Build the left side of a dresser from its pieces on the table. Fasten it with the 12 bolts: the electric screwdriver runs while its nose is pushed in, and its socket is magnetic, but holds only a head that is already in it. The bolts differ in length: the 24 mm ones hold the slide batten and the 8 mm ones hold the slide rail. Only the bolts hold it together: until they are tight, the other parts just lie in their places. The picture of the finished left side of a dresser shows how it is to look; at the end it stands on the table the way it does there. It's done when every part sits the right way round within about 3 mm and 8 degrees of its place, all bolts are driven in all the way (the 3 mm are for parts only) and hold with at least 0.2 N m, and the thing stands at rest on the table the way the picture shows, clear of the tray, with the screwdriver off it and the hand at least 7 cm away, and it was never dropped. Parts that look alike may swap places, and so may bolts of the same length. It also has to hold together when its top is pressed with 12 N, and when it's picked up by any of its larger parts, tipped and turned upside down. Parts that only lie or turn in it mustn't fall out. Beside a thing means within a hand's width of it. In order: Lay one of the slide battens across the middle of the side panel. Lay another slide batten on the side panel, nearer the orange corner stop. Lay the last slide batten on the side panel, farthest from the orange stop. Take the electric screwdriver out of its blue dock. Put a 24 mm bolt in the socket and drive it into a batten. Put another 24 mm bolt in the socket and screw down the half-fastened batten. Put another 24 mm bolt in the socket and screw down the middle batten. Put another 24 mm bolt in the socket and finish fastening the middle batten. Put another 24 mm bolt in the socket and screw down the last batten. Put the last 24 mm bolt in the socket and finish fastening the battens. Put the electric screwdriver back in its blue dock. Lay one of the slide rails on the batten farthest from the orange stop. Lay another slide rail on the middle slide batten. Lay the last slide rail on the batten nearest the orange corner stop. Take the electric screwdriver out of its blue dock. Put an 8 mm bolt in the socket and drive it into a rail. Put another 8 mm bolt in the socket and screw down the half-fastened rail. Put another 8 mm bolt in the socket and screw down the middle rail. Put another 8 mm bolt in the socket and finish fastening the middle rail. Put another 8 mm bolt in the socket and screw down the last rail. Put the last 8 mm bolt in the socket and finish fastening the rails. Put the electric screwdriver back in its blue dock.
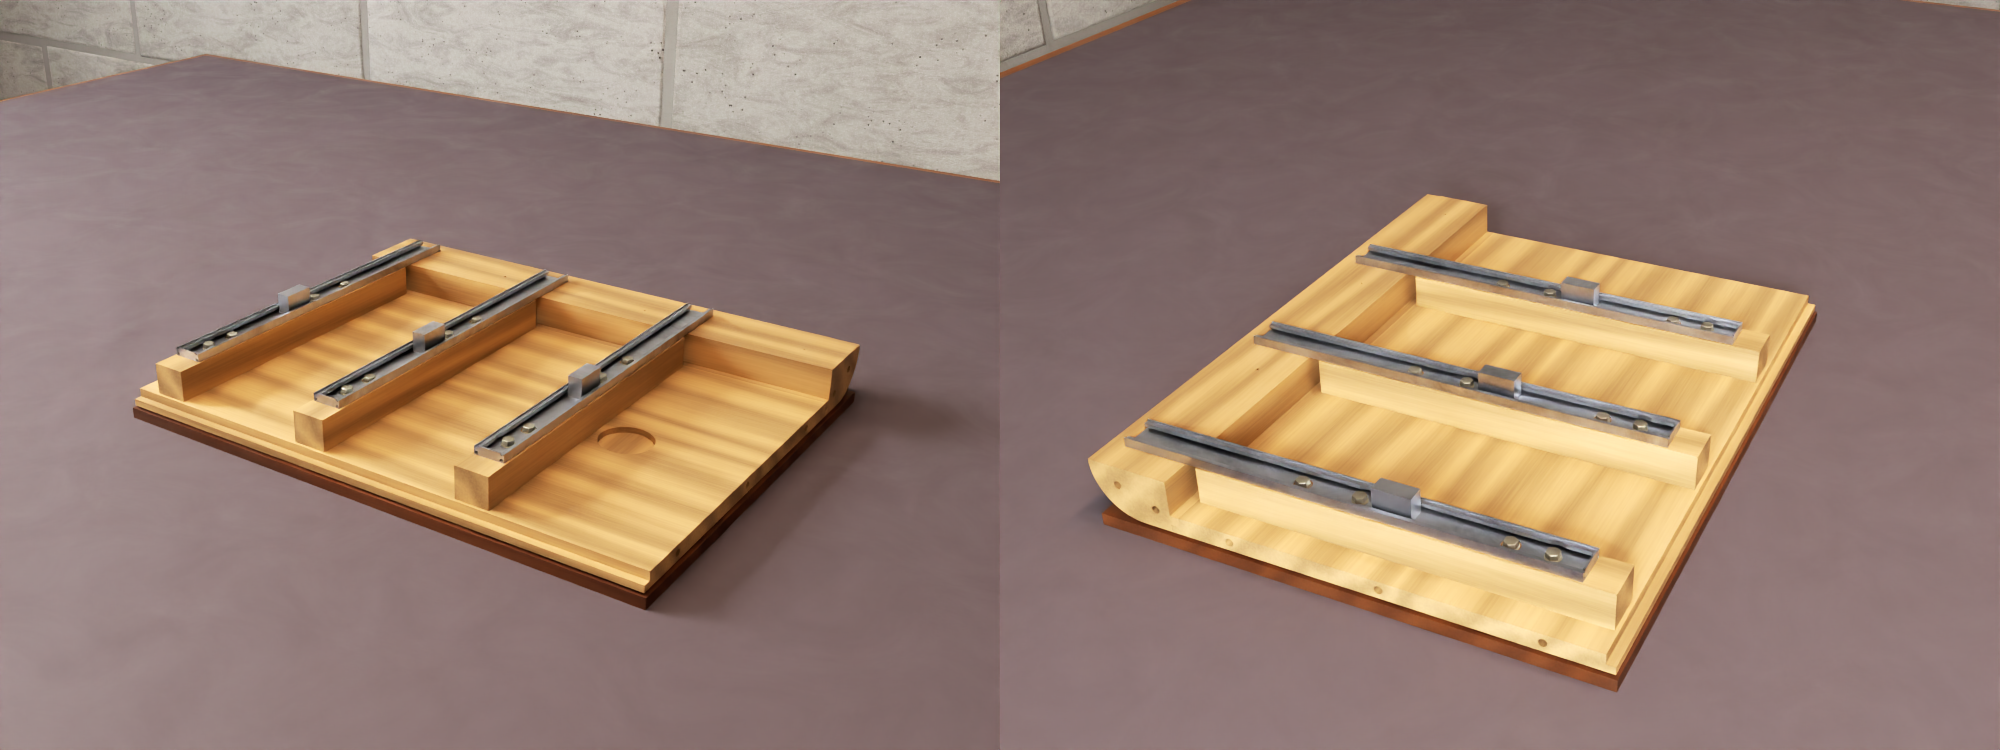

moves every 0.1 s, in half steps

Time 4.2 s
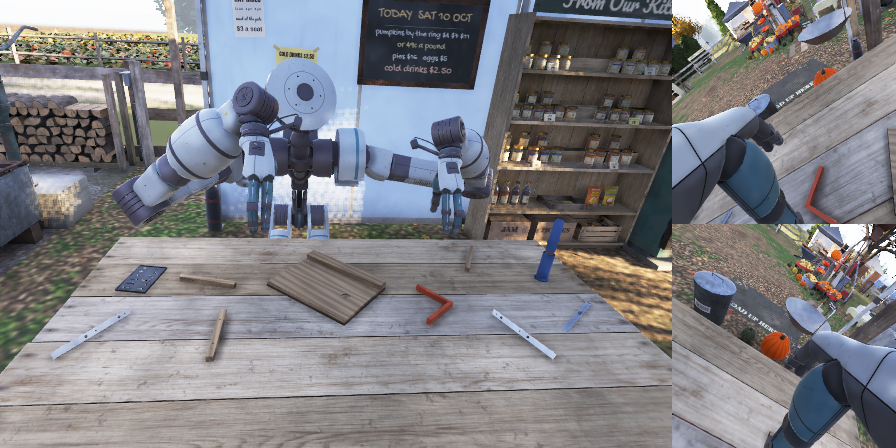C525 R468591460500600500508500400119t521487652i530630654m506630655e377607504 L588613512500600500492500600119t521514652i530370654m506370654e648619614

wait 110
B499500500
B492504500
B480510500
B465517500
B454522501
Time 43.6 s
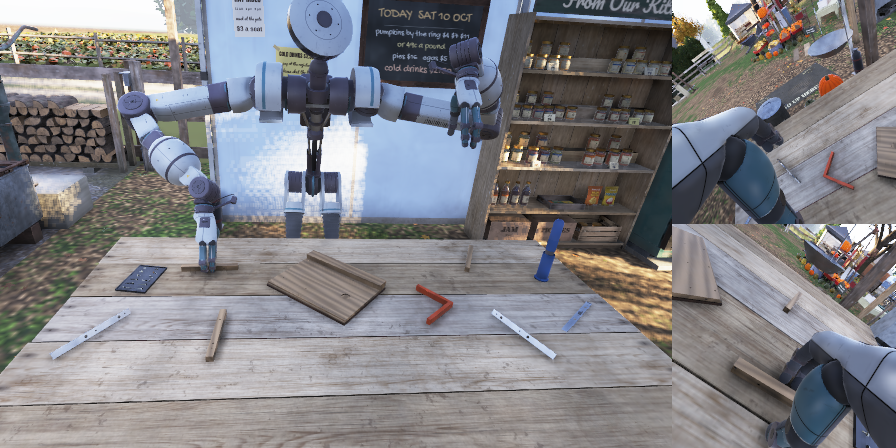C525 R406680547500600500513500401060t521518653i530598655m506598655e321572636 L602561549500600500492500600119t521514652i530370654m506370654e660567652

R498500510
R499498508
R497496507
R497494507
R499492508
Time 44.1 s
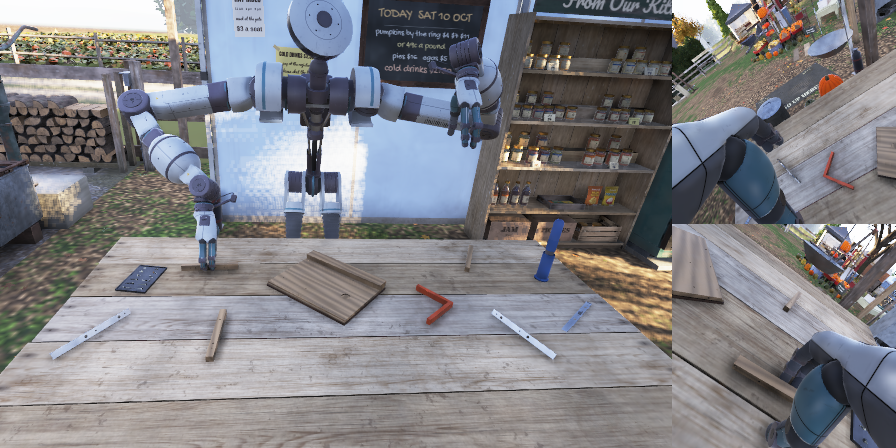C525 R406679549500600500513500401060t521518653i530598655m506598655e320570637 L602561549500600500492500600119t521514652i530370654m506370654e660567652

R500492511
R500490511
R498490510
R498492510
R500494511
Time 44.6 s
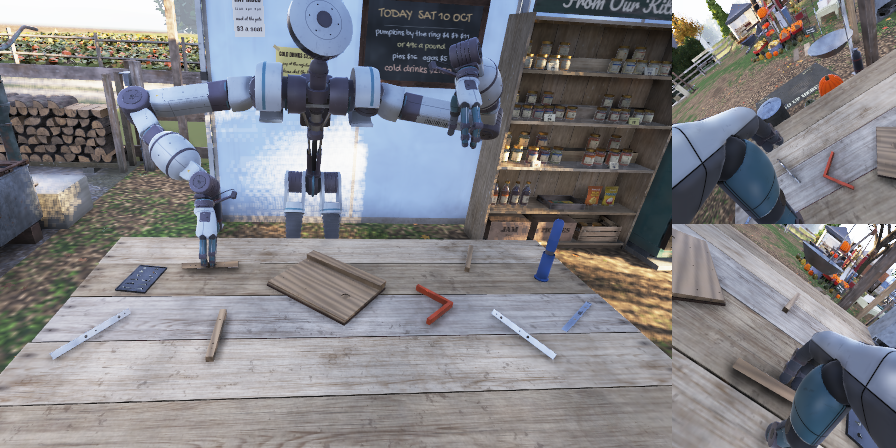C525 R405677551500600500513500401060t521518653i530598655m506598655e320567639 L602561549500600500492500600119t521514652i530370654m506370654e660567652

R500496511
R497488507
R495480502
R486480492
R474492483
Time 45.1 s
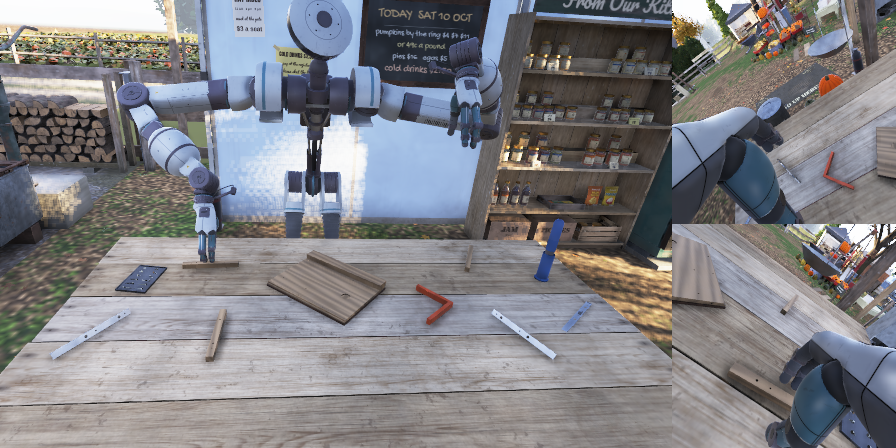C525 R404673553500600500513500401060t521518653i530598655m506598655e319564641 L602561549500600500492500600119t521514652i530370654m506370654e660567652

R471502480
R478504485
R488502491
hold
hold
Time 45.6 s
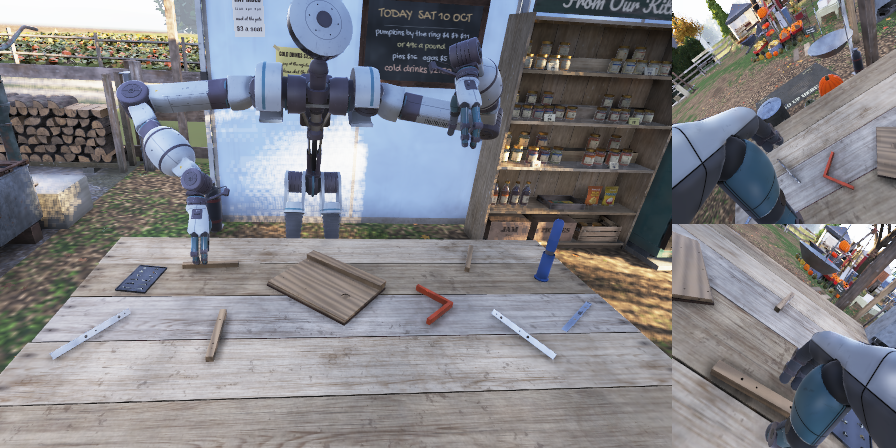C525 R400674549500600500513500401060t521518653i530598655m506598655e319563641 L602561549500600500492500600119t521514652i530370654m506370654e660567652

hold
hold
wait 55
R504502500t500503500i500497500m500497500
R515508495t500506500i500494500m500495500
R525514491499498502500m500495500
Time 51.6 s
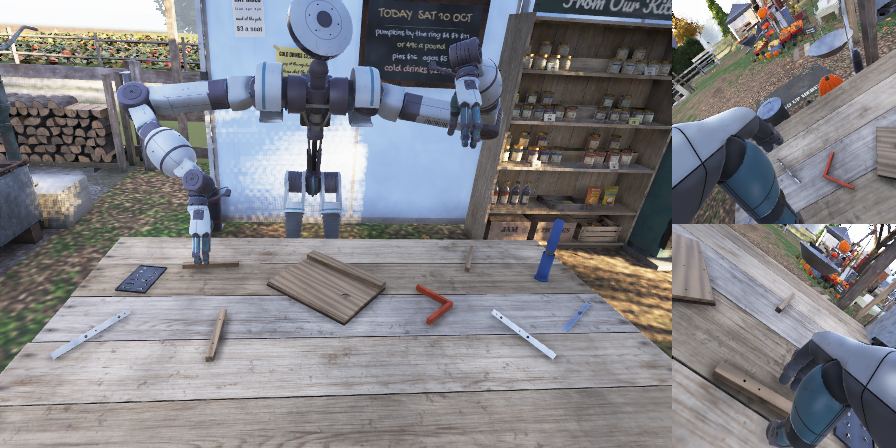C525 R401674549500600500513500401055t522520653i530595655m506596654e319564640 L602561549500600500492500600119t521514652i530370654m506370654e660567652

R528520490t500505500i500494500m500495500
R524524493500498500500t500504500m500495500
R514524497
R506522500t500501500i500497500m500499500
Rt500506499i500495499m500498499
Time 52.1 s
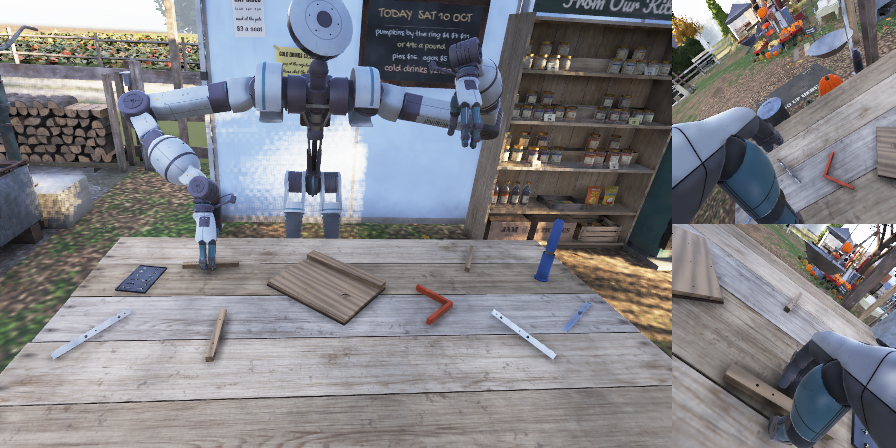C525 R406680548500600500515500401043t522526653i530588655m506590654e321571637 L602561549500600500492500600119t521514652i530370654m506370654e660567651

Rt500511498i500492498m500497499
Rt500501500i500502500m500499500
Rm500501501
hold
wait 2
Rt500499500
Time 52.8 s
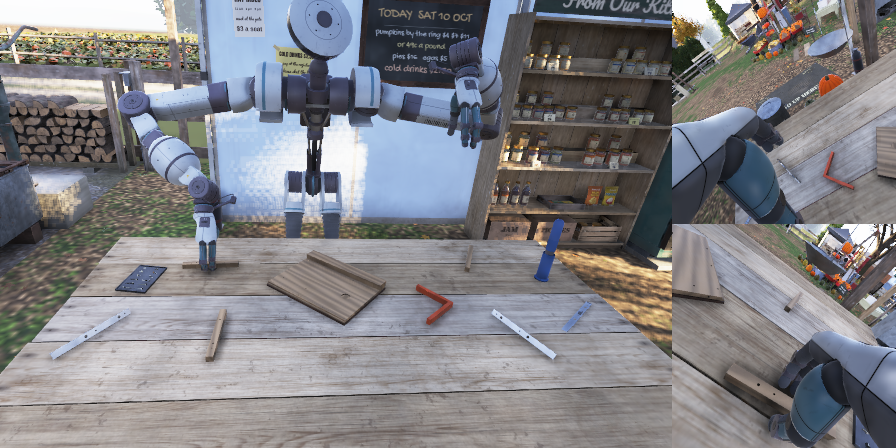C525 R406680548500600500515500401042t522527653i530589655m506589655e321572637 L602561549500600500492500600119t521514652i530370654m506370654e660567652

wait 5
Rt500501500i500497500m500498500
Rt500504500i500494500m500495500
Rm500495500
Rt500504501i500494500m500495500
Rt500503501i500494500m500495500
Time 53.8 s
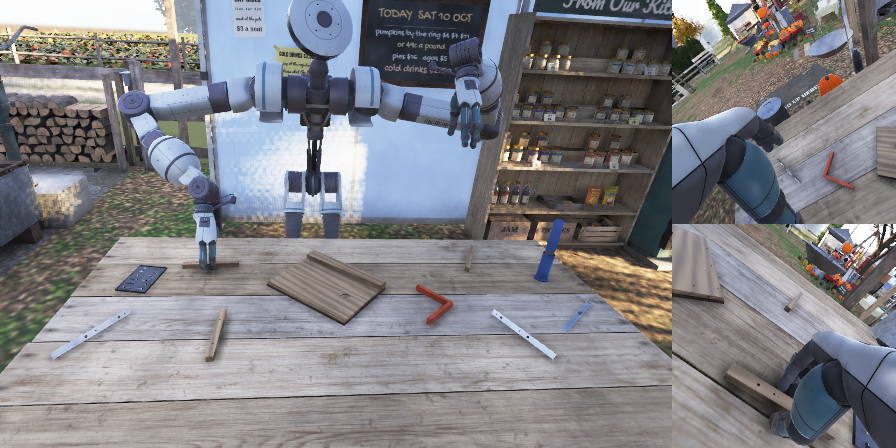C525 R406680548500600500515500401031t522531653i530582655m506583655e321572637 L602561549500600500492500600119t521514652i530370654m506370654e660567652

Rt500504500i500494500m500495500
Rt500506500i500494500m500494500
Rt500506500i500494500m500494500
Ri500494500m500494500
Rt499505500i500494500m500494500
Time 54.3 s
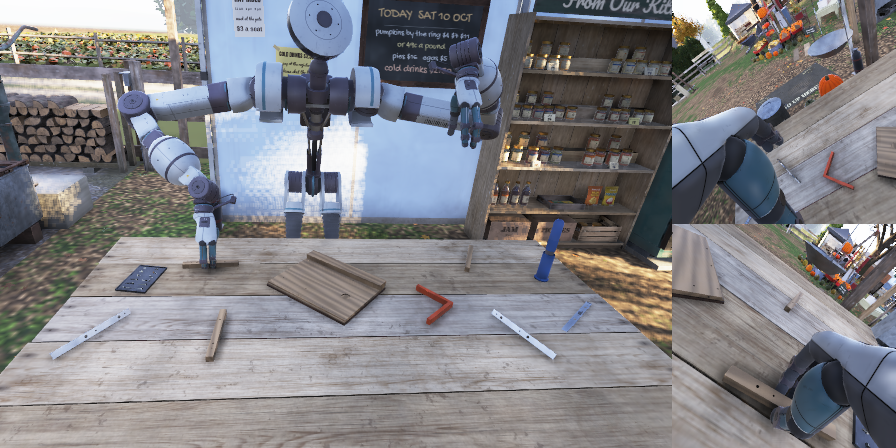C525 R406680548500600500515500401017t522537654i530574655m506575655e321572637 L602561549500600500492500600119t521514652i530370654m506370654e660567652

Rt499501500i500499500m500494500
Rt500505499i500496499m500499499
Rt501511497i500493497m500498498
Rt502517495i500490496m500497497
Rm500496498
Ri499489497m500494498
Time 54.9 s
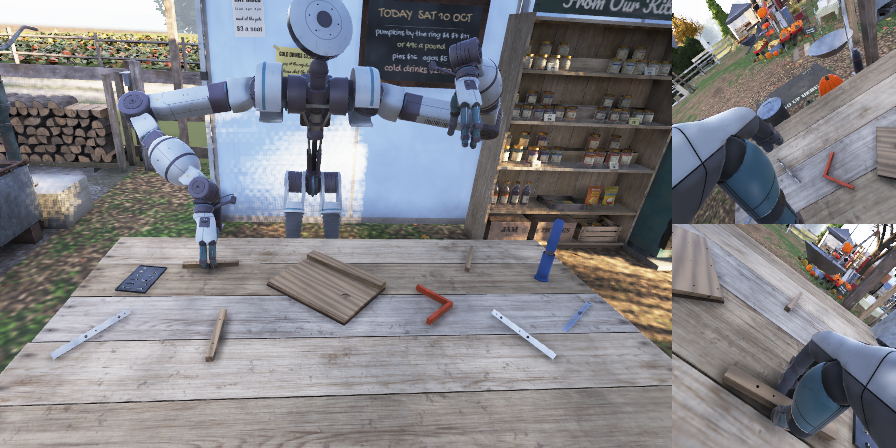C525 R406680548500600500515500401014t522539653i530573655m506574654e321572637 L602561549500600500492500600119t521514652i530370654m506370654e660567652

hold
Rt501515496
Ri500489496
hold
hold
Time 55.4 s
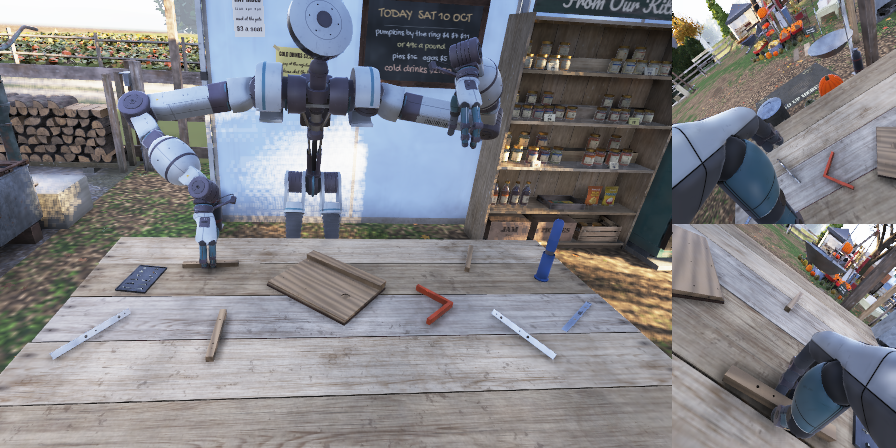C525 R406680548500600500515500401013t522539654i530572655m505573655e321572637 L602561549500600500492500600119t521514652i530370654m506370654e660567652

hold
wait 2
R498488499
R499472497
R504448495500498500500
R514432497500496500500
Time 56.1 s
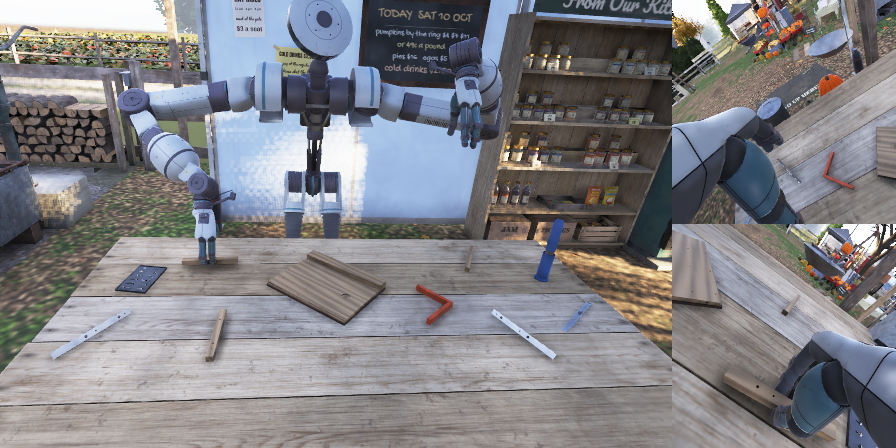C525 R406675547500600500515500401013t522539654i530572655m505573655e320569637 L602561549500600500492500600119t521514652i530370654m506370654e660567652

R543436489500488500500
R577456479500480500500e511526461
R601476473500476500500
R606484471500474500500
R609488475500472500500
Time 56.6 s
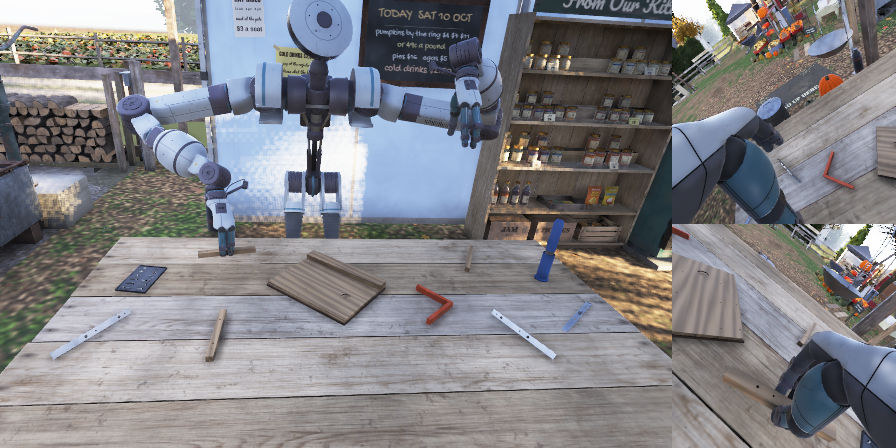C525 R425664543500600500531500405013t522539654i530572655m505573655e324576628 L602561549500600500492500600119t521514652i530370654m506370654e660568651

R610490473500472500500
R608490472500474500500e547556420
R609490470500474500500
R610490468500474500500
R611494471501472498500
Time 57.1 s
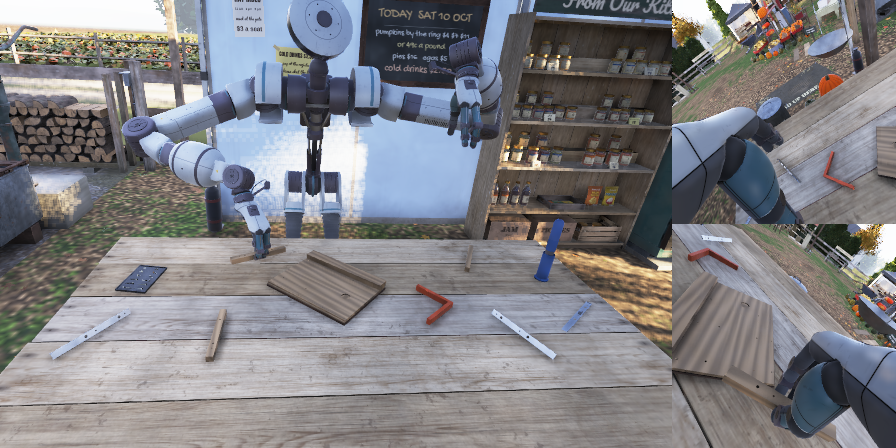C525 R450662537499600500551500414013t522539654i530572655m505573655e336591608 L602560549500600500492500600119t521514652i530370654m506370654e660567651

R606490471501472498500
R603490474498474499500e563528422
R605488475498474499500
R608488472500474500500
R605490473501474498500
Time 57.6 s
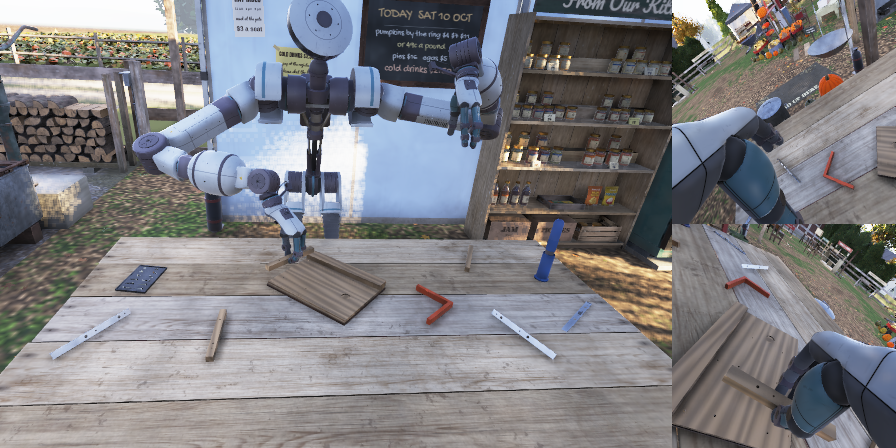C525 R481659529499600500572501430013t522539654i530572655m505573655e354599587 L602561549500600500492500600119t521514652i530370654m506370654e660567651

R598494476501476498500
R574508482498482499500e558512452
R548522487498488499500
R523532492
R508528497
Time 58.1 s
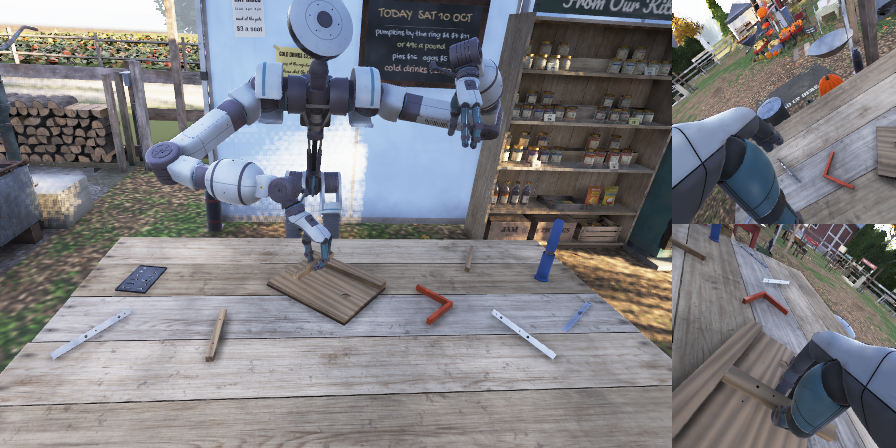C525 R498663525499600500581501442013t522539654i530572655m505573655e368603577 L602561549500600500492500600119t521514652i530370654m506370654e660568651

R501518498
hold
hold
hold
hold
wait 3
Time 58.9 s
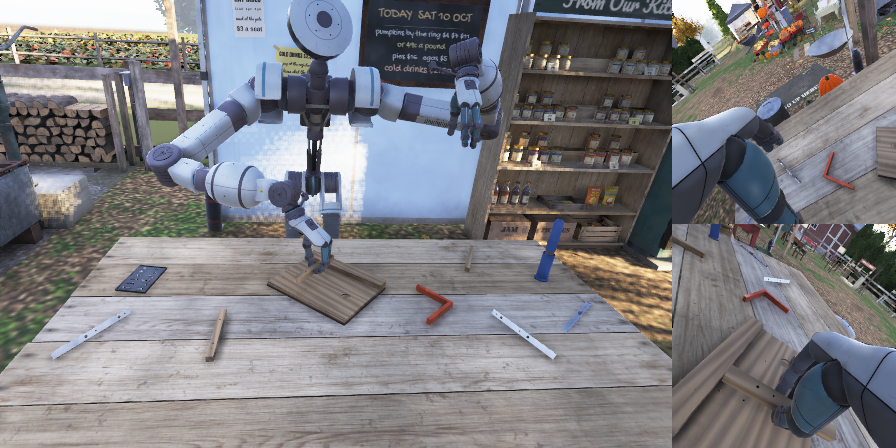C525 R498665525500600500581500441013t522539654i530572655m505573655e368605577 L602561549500600500492500600119t521514652i530370654m506370654e660567651

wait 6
Rt502516496
hold
hold
Rt502516495
hold
hold
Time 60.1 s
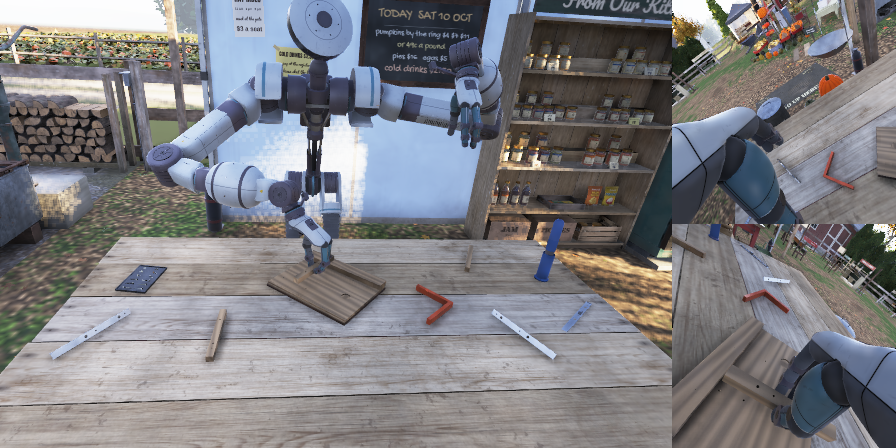C525 R498665525500600500581500441013t522539653i530572655m505573655e368604577 L602561549500600500492500600119t521514652i530370654m506370654e660567651

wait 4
R500502500
R502514501
R501530503502502501500
R501540503
R502538501500502500500
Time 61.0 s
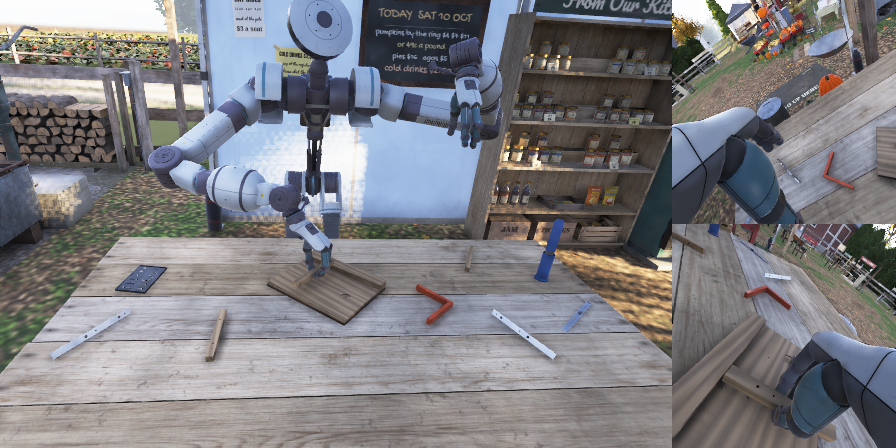C525 R498670525499600501581501441013t522539653i530572655m505573655e369607578 L602561549500600500492500600119t521514652i530370654m506370654e660568651

R501532498
R499524497
R499512497
hold
R500500500
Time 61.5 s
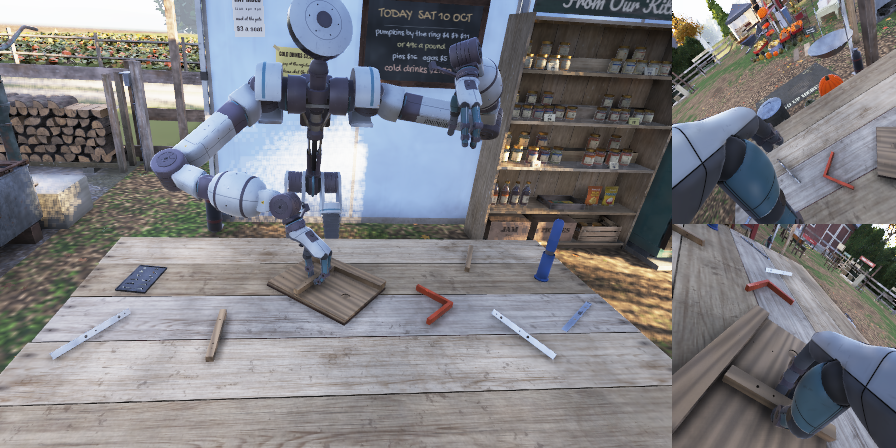C525 R498675525500600500580501440013t522539653i530572655m505573655e370609579 L602561549500600500492500600119t521514652i530370654m506370654e660567651

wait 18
R500504500
R500506500
R499506502
R499504502499500497500
hold
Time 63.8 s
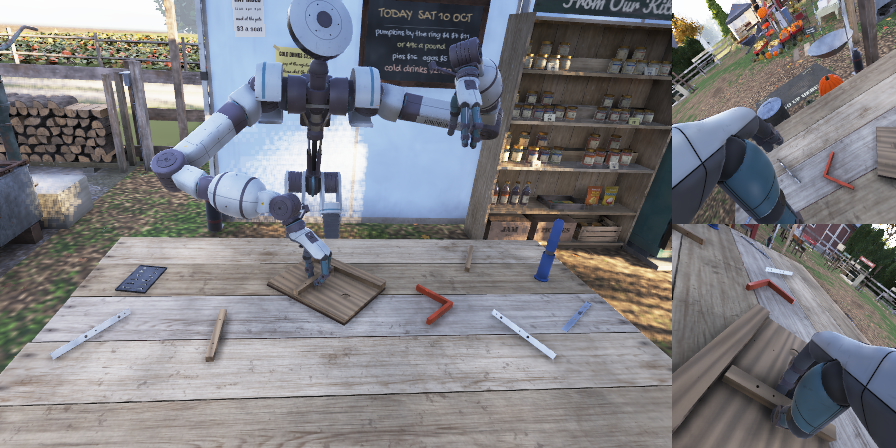C525 R498676525500600500580500440013t522539653i530572655m505573655e370610580 L602561549500600500492500600119t521514652i530370654m506370654e660567651

R500504500500500500500
R501504498
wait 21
Rt502514496i499491497
Rt501506499i500496499m500498499
Rt500499500i501500500m500501500
Ri500501500
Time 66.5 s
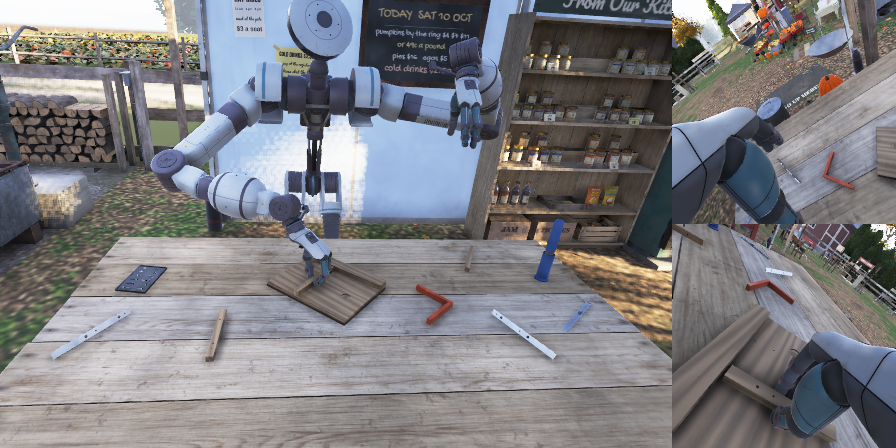C525 R498677525500600500580500440016t522537654i530573655m505574655e370610580 L602561549500600500492500600119t521514652i530370654m506370654e660567651

Ri500501500m500501500
Rt500499500i500501500m500501500
Rt500497500i500504500m500504500
R500504500t500493500i500510500m500508500
Rt499490500i500514499m500509500
Rt499490500i500513499
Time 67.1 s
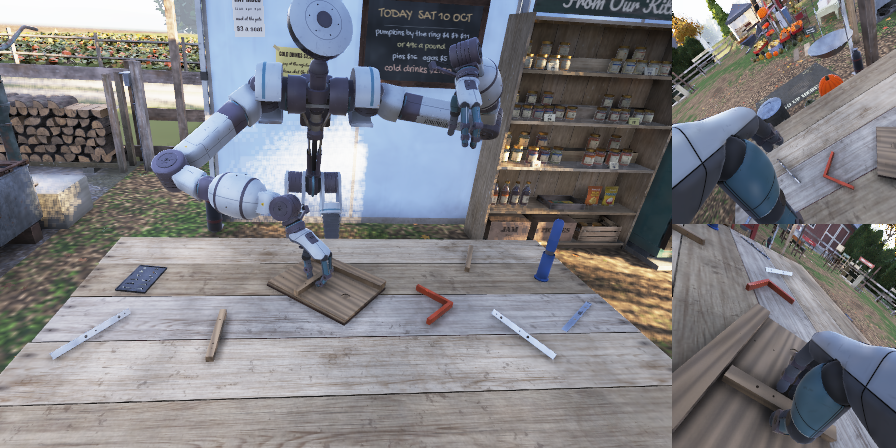C525 R498677525500600500580500440031t522532653i530584654m505582655e370610580 L602561549500600500492500600119t521514652i530370654m506370654e660567651

Rt499492500i500509499
Ri500500501
Rt500501500i500500501
R498492499t500503500i500497501
R496478499t501502500i500499500
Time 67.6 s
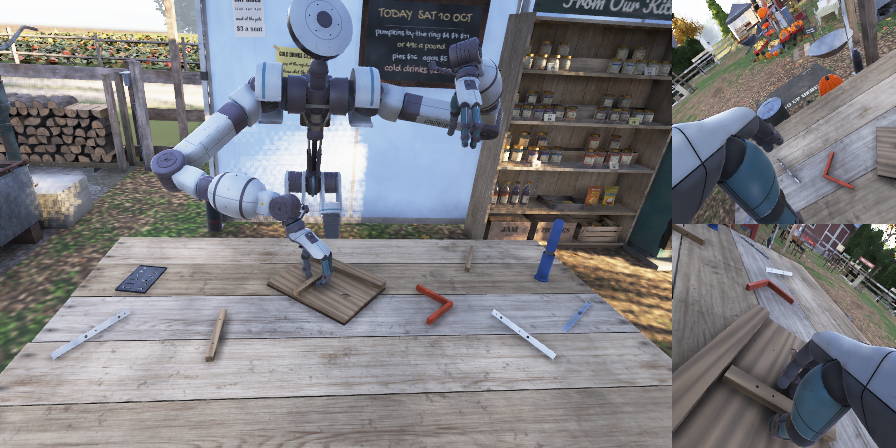C525 R498676525500600500580500440037t521529653i530588655m505584655e370610580 L602561549500600500492500600119t521514652i530370654m506370654e660568651

R491462494t501506499i500496499m500498499e490474494
R484454487t501511498i500493498m500497499
R476456480t501514497i500492498m501496498
R472464478
R473472481t499493502i500503502m500503501
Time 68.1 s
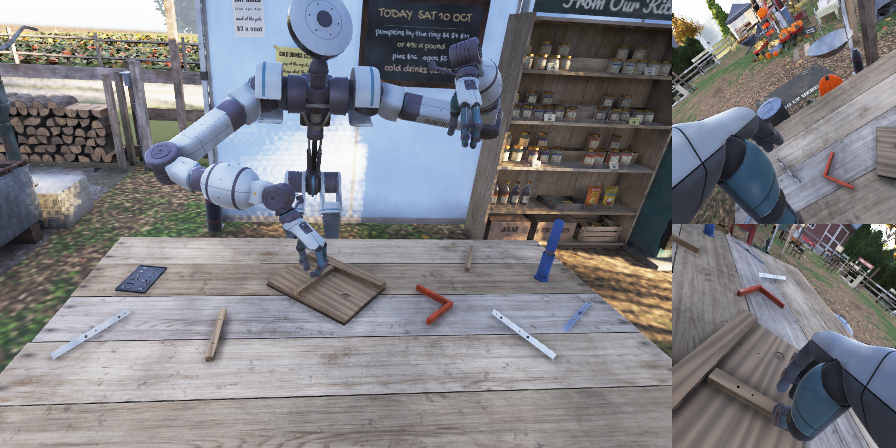C525 R494666521500600500580500440017t522542650i530579653m506580653e366603579 L602561549500600500492500600119t521514652i530370654m506370654e660567652

R478478485i500505502
R488490493
R497496497
hold
hold
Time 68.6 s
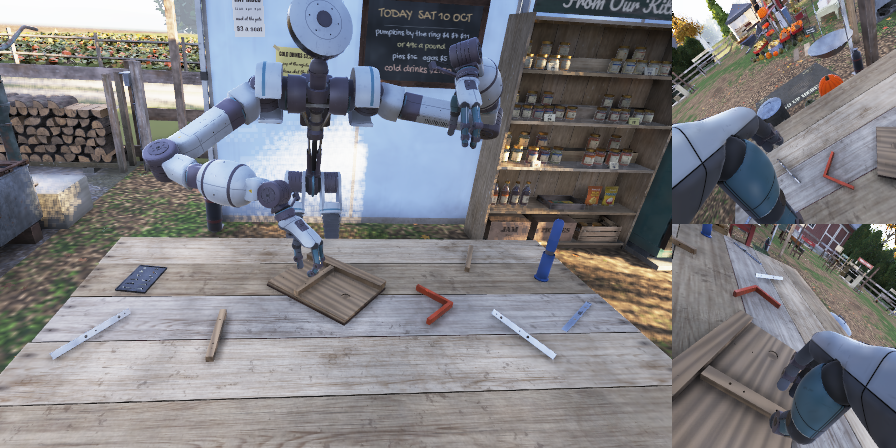C525 R491663519500600500580500440032t521532653i530584655m506584654e364601579 L602561549500600500492500600119t521514652i530370654m506370654e660567652

hold
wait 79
R498500499t500499500m500501500
R491500490500496500500t500496500i500504500m500504500
R479500477500492500500t500495500i500505500m500505500
R465500463500488500500
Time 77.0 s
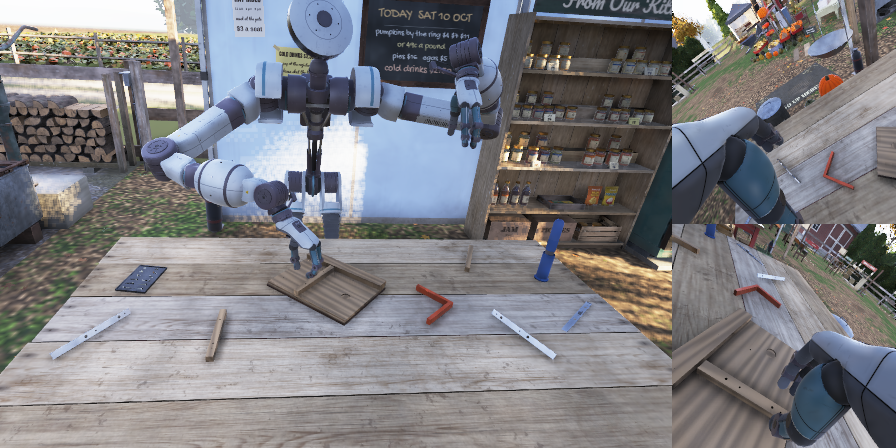C525 R488663516500600500583500443039t521528653i530588655m506588654e364600579 L602561549500600500492500600119t521514652i530370654m506370654e660567652

R455502452500484500500
R445502439500480500500
R437504432500478500500
R429504424500476500500
R426504421500476500500e500482489
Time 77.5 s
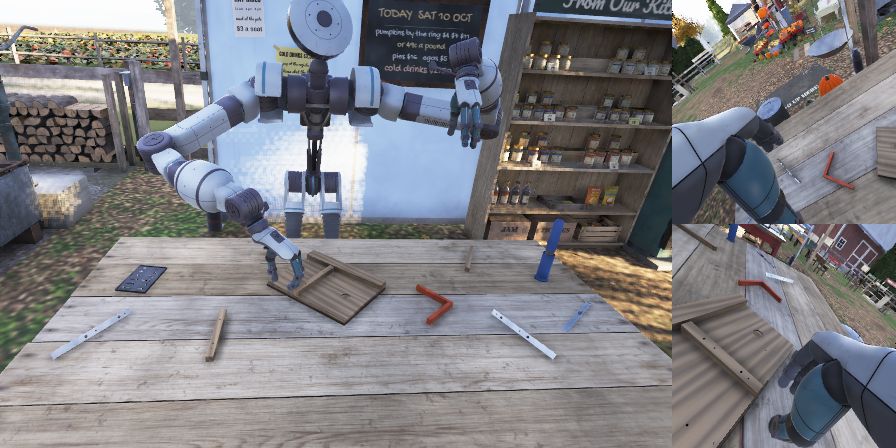C525 R475664501500600500591500458042t521527653i530589655m506589654e361595578 L602561549500600500492500600119t521514652i530370654m506370654e660567652

R425500423500476500500
R428498426500474500500
R428498426500474500500
R427502424500474500500
R429504424499476502500
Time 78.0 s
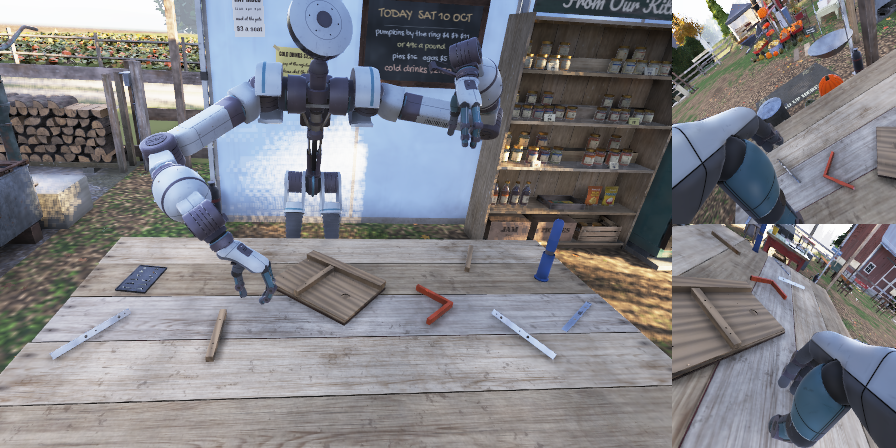C525 R456664481501600500598499480042t521527653i530589655m506589654e366594574 L602561549500600500492500600119t521514652i530370654m506370654e660567651

R433502424499476502500
R435502425499476502500e560488453
R436502423499476502500
R441502431499478504500
R448510443500480504500
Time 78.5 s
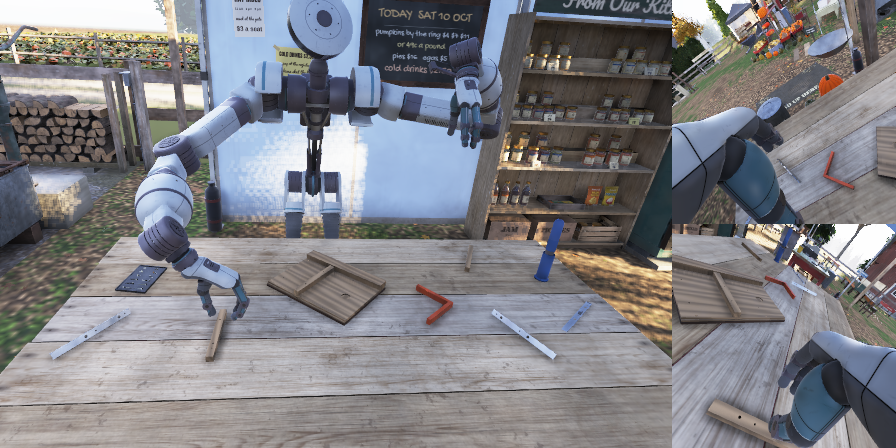C525 R438665461502600500600498503042t521527653i530589655m506589654e382592562 L602561549500600500492500600119t521514652i530370654m506370654e660567652

R464524460500486504500
R483538478
R495542491
R497530497499500504500
R498516499
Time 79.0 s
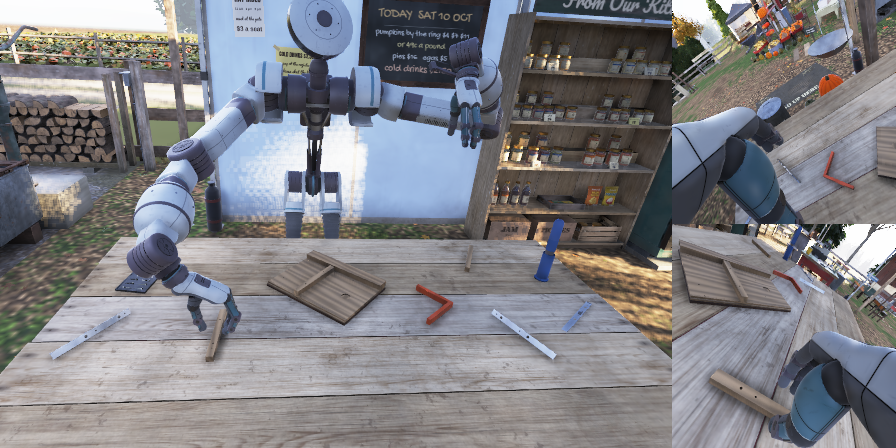C525 R434673457501600500600499508042t521527653i530589655m506589654e395593556 L602561549500600500492500600119t521514652i530370654m506370654e660567652

R500506500
hold
hold
hold
hold
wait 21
